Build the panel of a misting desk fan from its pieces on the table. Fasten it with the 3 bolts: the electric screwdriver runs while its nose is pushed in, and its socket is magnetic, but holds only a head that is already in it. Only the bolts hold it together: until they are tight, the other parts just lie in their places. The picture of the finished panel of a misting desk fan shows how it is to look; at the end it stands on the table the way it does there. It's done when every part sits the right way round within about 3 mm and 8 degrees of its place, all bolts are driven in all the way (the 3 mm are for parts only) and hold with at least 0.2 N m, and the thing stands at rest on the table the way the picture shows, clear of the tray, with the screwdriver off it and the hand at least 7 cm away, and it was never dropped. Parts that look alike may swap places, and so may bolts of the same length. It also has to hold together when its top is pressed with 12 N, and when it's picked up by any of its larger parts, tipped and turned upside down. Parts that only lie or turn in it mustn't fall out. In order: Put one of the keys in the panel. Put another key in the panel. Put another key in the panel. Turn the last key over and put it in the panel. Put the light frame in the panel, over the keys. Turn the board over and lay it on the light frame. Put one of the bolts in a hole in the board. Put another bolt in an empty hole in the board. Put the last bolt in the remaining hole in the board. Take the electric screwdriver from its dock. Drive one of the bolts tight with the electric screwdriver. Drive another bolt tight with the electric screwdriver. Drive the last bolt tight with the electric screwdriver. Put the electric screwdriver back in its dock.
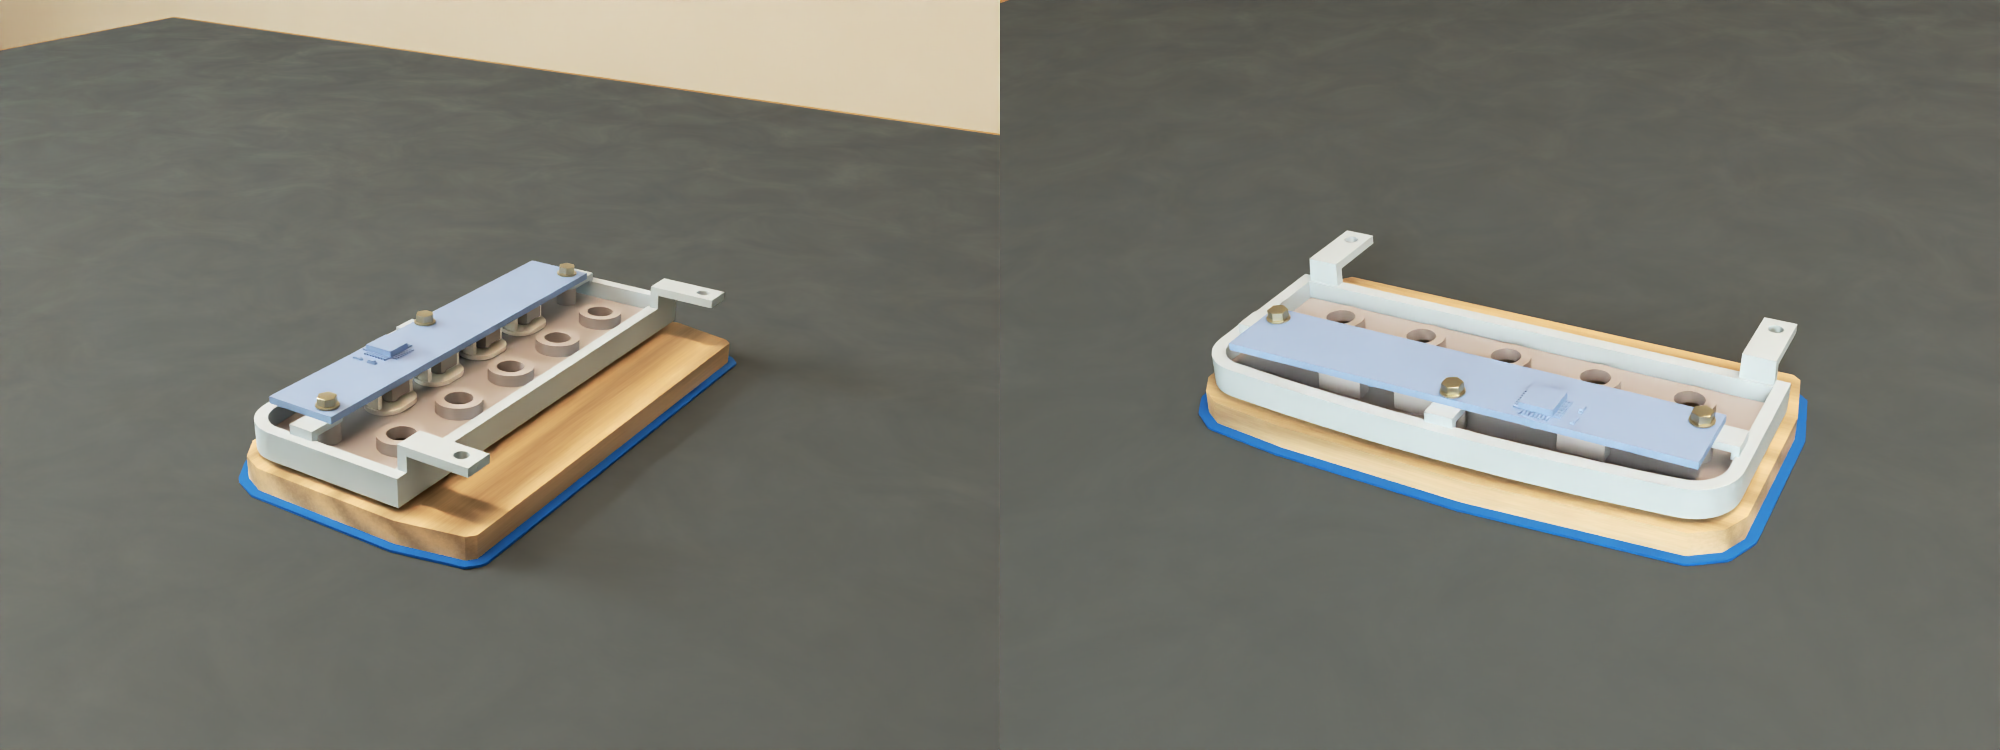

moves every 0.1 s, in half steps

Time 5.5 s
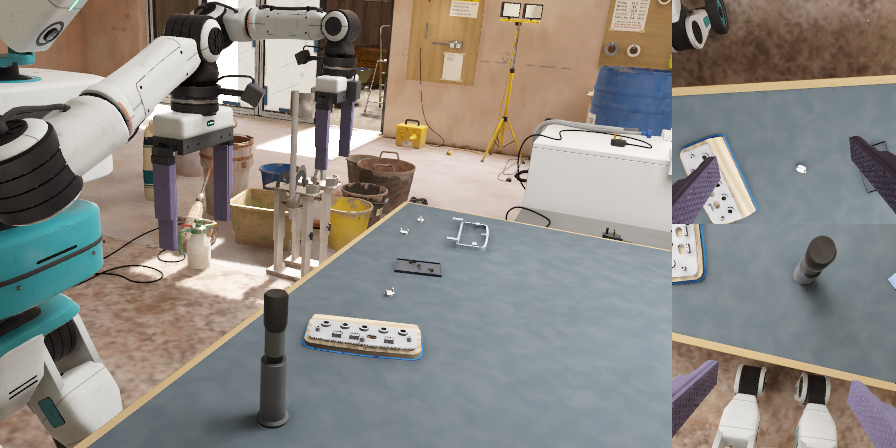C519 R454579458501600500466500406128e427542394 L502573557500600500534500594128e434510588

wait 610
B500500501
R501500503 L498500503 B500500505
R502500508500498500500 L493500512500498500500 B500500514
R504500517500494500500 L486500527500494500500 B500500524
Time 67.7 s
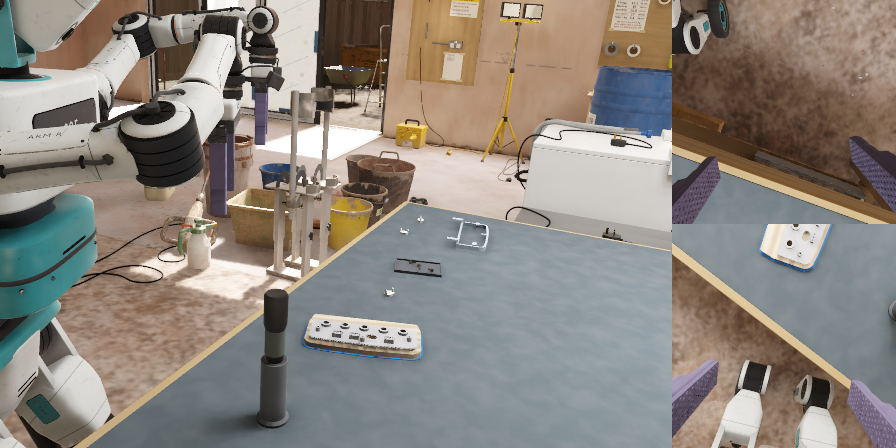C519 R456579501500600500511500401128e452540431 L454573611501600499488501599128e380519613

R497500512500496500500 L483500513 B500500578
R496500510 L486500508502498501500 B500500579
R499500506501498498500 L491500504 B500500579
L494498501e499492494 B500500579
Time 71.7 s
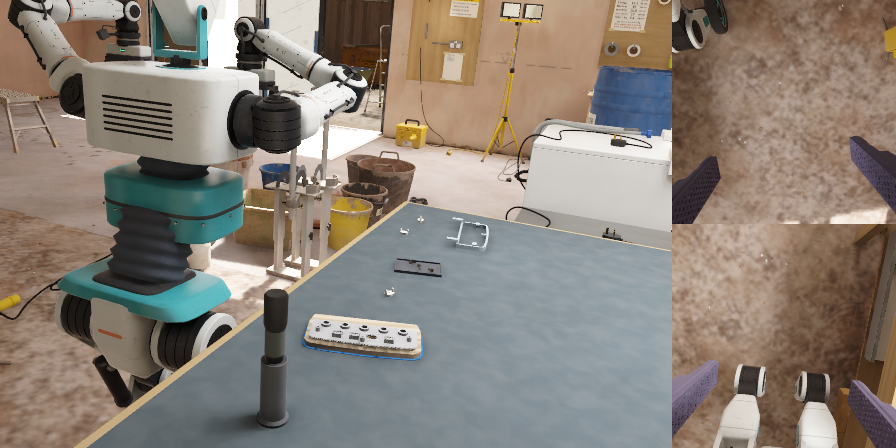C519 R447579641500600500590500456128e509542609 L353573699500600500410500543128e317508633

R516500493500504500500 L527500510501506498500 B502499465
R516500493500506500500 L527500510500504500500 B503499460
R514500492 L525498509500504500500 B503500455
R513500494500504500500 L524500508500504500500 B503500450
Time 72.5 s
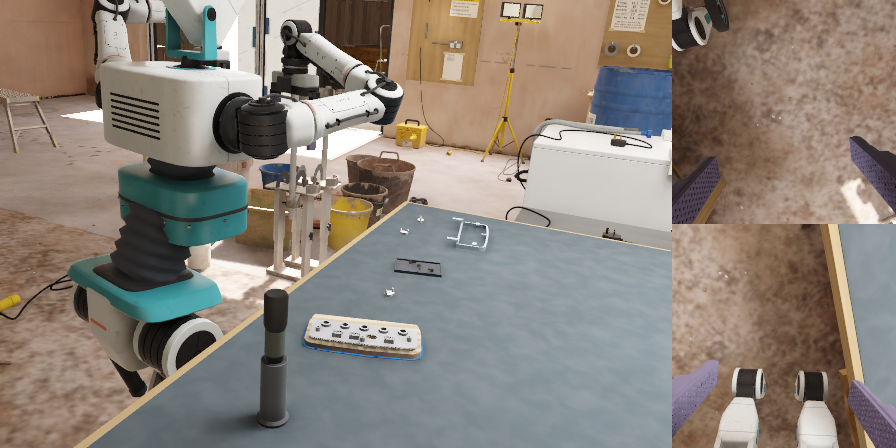C519 R478579625501600501568500427128e527542576 L412573713500600499432501573128e356506663

R510500492500504500500 L519498500503504499500 B504500431
R507500493 L517500499501504498500 B505500427
R507500493500502500500 L515502498 B505499424
R507500493500504500500 L515500498500502500500 B505499422
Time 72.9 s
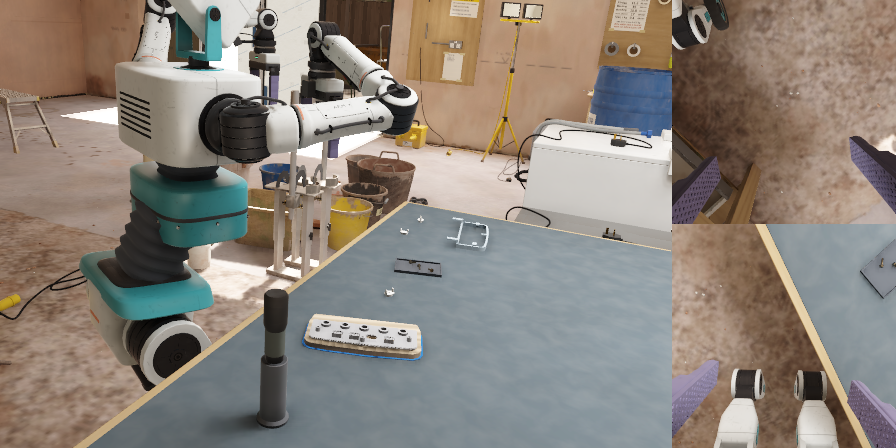C519 R495579609501600501548500412128e531543550 L453573711501600499452501588128e386506675

R504500493 L514498497 B505500421
R501500494 L509498496501502498500 B505500419
R500500496498502499500 L507500497501502498500 B505500417
L508500495 B505499416
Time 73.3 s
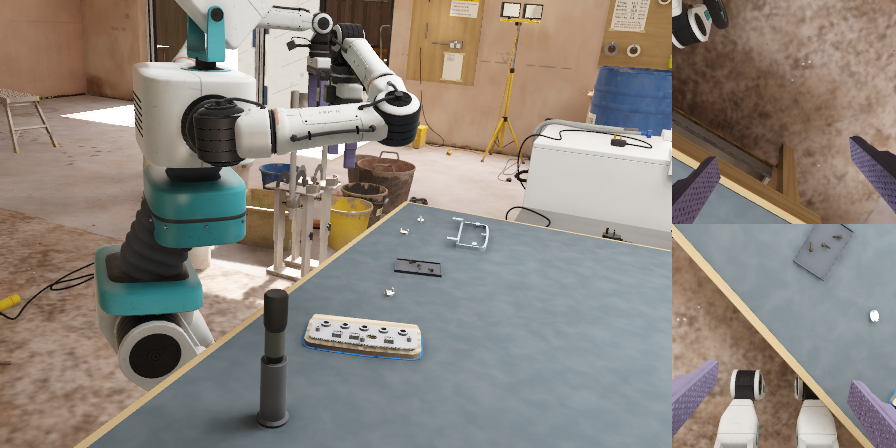C519 R508579587501600500523500403128e528543521 L494573697501600500477501597128e421505680

R502498497 L507500497500502500500 B505499416
L504500498 B505500416
B505500416
L499500502 B505500417
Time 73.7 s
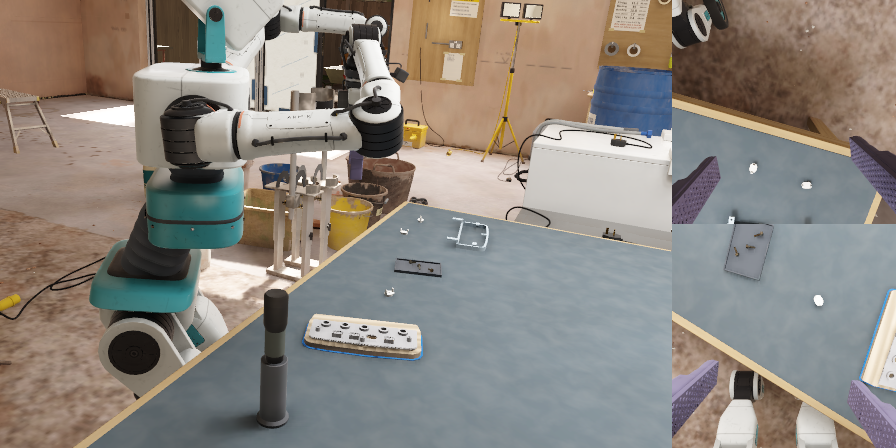C519 R515579563501600500496500400128e517543495 L530573672500600499504501600128e455505675

L497500501 B506500418
R499500502 L496500502 B505500419
L497500505501498498500 B505499421
R500500504500498500500 L494500506 B505499424
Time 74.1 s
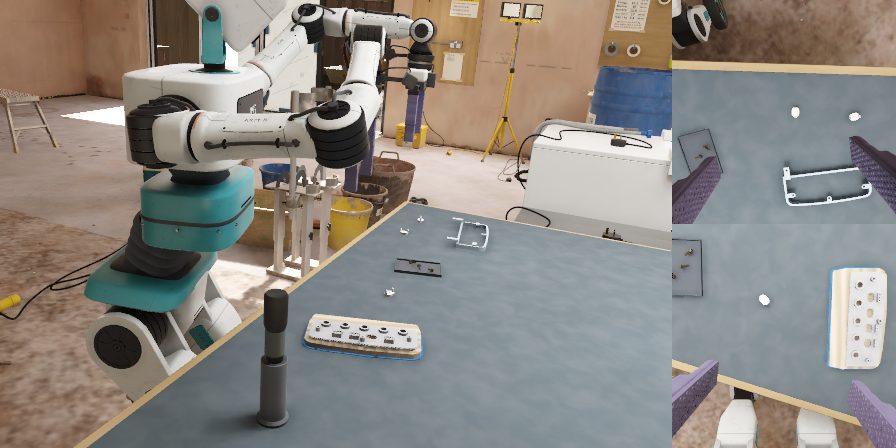C519 R516579543501600499475500403128e501543473 L554573646500600499525500597128e485505663

R501500506 L495500508500498500500 B505500426
R502500508 L495500511 B504500429
R502500508500498500500 L494500513498498499500 B504500432
R503500507500496500500 L494498513498496499500 B504500435
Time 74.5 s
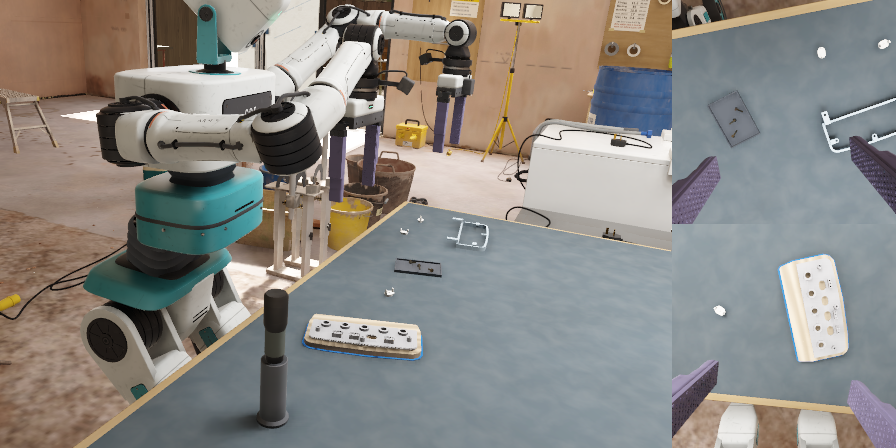C519 R512579521501600499452500412128e483543459 L573573613500600499547500588128e507506649

R505500508 L494500513500496500500 B504500439
R504500509500498500500 L495500516 B504499443
R504500509500496500500 L495500520500498500500 B503499448
R505500510500496500500 L495500520500496500500 B503500452
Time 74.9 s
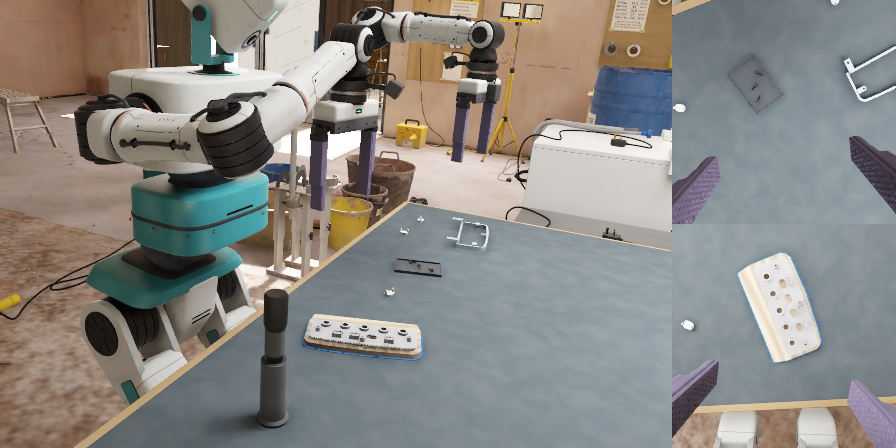C519 R507579507500600499440500420128e467542451 L581573588500600499560500580128e522506635

R508500514500496500500 L495500523500494500500 B503500457
R508500514500496500500 L497500524 B502500462
R507500511500496500500 L497500524500496500500 B502500467
R509500512500494500500 L496500526500496500500 B502500473
